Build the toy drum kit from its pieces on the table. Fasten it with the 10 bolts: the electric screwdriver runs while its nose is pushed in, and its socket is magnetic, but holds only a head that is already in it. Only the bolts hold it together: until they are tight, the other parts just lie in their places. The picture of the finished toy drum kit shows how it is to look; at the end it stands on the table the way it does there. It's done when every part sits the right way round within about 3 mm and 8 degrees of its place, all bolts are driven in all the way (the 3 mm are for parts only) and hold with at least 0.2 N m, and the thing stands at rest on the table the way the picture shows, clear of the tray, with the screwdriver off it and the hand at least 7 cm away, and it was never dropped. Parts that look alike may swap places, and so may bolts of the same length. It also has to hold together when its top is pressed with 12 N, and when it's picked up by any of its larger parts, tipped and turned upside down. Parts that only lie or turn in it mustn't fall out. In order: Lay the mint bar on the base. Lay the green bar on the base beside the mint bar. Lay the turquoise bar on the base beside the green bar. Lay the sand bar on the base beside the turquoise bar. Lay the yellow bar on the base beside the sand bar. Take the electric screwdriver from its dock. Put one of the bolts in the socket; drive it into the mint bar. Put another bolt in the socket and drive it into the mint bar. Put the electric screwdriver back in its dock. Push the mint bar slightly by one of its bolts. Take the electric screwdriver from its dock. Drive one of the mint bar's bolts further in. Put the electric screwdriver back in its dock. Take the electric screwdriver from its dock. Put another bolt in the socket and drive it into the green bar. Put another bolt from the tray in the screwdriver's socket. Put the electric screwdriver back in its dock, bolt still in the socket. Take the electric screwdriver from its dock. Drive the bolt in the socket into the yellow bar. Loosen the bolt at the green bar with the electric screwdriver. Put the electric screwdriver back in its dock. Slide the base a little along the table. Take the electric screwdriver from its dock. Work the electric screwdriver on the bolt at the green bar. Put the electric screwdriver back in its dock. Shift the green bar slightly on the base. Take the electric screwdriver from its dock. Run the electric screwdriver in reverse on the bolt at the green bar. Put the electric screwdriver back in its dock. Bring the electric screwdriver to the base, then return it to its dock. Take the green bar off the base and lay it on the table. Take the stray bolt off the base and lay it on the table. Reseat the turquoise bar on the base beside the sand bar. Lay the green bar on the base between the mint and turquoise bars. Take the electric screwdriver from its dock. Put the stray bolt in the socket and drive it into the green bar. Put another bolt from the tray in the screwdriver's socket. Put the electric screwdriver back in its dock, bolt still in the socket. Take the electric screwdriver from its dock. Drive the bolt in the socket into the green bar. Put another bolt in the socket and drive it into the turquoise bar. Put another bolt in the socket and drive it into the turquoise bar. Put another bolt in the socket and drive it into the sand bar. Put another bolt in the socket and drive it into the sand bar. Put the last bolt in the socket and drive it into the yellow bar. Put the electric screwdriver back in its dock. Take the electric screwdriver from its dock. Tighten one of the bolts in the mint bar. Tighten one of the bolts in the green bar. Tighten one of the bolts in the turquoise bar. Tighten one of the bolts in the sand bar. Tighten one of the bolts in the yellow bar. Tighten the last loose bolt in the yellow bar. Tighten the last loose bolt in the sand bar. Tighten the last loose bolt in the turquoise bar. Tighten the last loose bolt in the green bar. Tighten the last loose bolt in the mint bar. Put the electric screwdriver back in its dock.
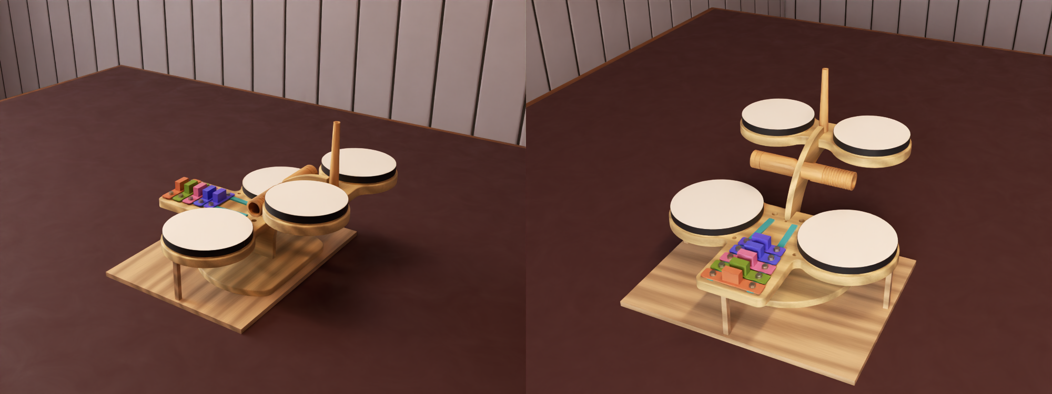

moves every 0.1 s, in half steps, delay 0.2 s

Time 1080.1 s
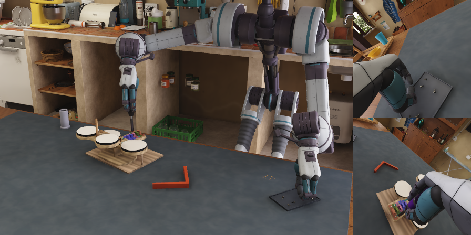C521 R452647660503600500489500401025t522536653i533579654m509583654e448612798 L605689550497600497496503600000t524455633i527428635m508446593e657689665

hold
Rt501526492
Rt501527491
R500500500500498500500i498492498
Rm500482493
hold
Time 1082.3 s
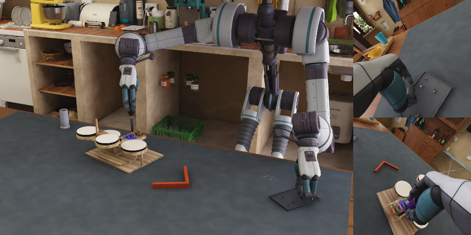C521 R452647660503600500490500401025t522535653i533578654m510583654e448611798 L605689550497600497496503600000t524455633i527428635m508446593e657689665

R505494492498500501500
hold
R502496499
hold
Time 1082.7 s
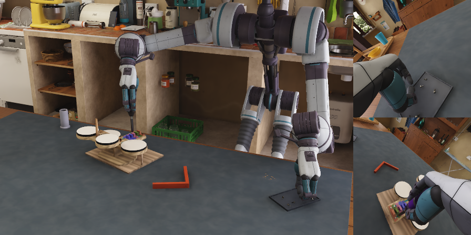C521 R452646658502600499490500401025t522536653i533578654m510583654e448612797 L605689550497600497496503600000t524455633i527428635m508446593e657689665

hold
hold
Rt502525492
hold
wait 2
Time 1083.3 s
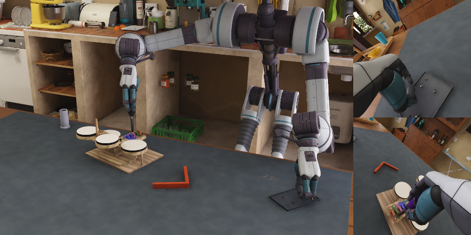C521 R452646658502600499490499401025t523535653i533578654m510583654e448613797 L605689550497600497496503600000t524455633i527428635m508446593e657689665

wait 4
R499498503
R499500503
hold
R500500500
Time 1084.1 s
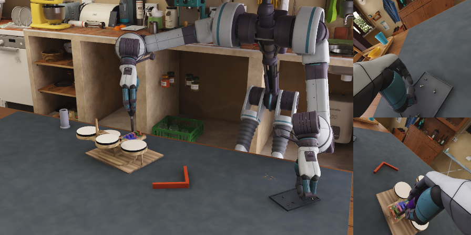C521 R452646659502600499490499401025t523535653i533578654m510583654e448612797 L605689550497600497496503600000t524455633i527428635m508446593e657689665

R500502500
hold
R503502501
R501502502
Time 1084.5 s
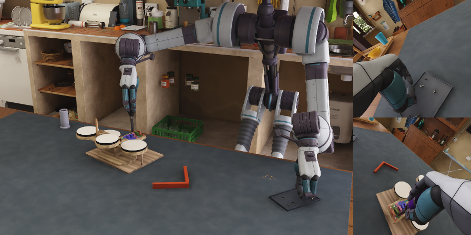C521 R452647659502600499490499401025t523536653i533578654m510583654e448612797 L605689550497600497496503600000t524455633i527428635m508446593e657689665

R499500503
hold
R497500499
hold
